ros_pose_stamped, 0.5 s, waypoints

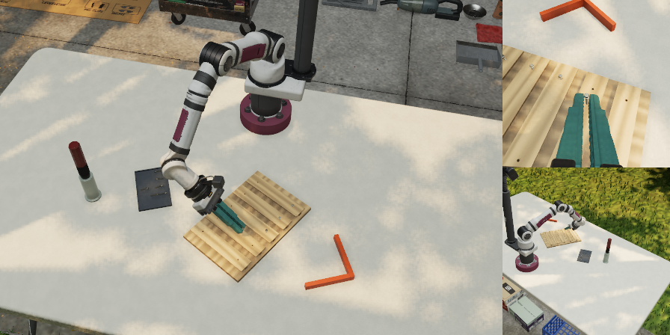R 487 32 73, 12 71 -69, 98 -21 -4, 6. Camera 1216 227 1241, -62 -14 -77, -23 97 1
pose: {position: {x: 0.4874, y: 0.0319, z: 0.0731}, orientation: {x: -0.720, y: -0.572, z: -0.294, w: 0.261}}
gripper: {position: 0.0060}

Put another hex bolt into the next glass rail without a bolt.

pose: {position: {x: 0.5021, y: 0.0624, z: 0.0524}, orientation: {x: -0.711, y: -0.536, z: -0.340, w: 0.303}}
gripper: {position: 0.0002}
